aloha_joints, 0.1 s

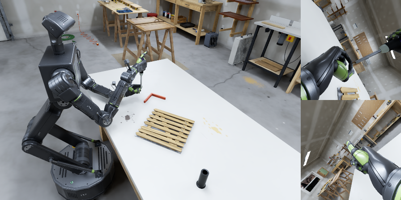R joints 32 3 -33 108 29 -31 84, 514 115 362, 10 99 11, 98 -11 15, 0, tips 68 94 79, 22 36 68, 6 31 58, -11 29 55, -27 36 68. L joints 11 16 -49 97 96 53 14, 518 50 144, 79 -56 24, -58 -82 0, 0, tips 17 -40 106, 19 -52 107, 6 -43 69, -10 -41 61, -22 -40 55. Torso joints 395. Base. Camera 260 -1161 942, 21 78 -59, 97 -23 4
[0.183, 0.273, -0.863, 1.700, 1.673, 0.918, 0.249, 0.00, 0.017, -0.040, 0.106, 0.019, -0.052, 0.107, 0.006, -0.043, 0.069, -0.010, -0.041, 0.061, -0.022, -0.040, 0.055, 0.563, 0.055, -0.582, 1.876, 0.509, -0.536, 1.475, 0.00, 0.068, 0.094, 0.079, 0.022, 0.036, 0.068, 0.006, 0.031, 0.058, -0.011, 0.029, 0.055, -0.027, 0.036, 0.068, 0.395, 0.000, 0.000, 0.000]

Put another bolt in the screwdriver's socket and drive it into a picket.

[0.183, 0.273, -0.863, 1.700, 1.673, 0.918, 0.249, 0.00, 0.017, -0.038, 0.106, 0.019, -0.054, 0.107, 0.006, -0.043, 0.071, -0.010, -0.041, 0.063, -0.021, -0.040, 0.056, 0.570, 0.048, -0.578, 1.884, 0.503, -0.556, 1.479, 0.00, 0.065, 0.095, 0.079, 0.023, 0.037, 0.063, 0.005, 0.036, 0.056, -0.012, 0.031, 0.051, -0.028, 0.037, 0.066, 0.395, 0.000, 0.000, 0.000]
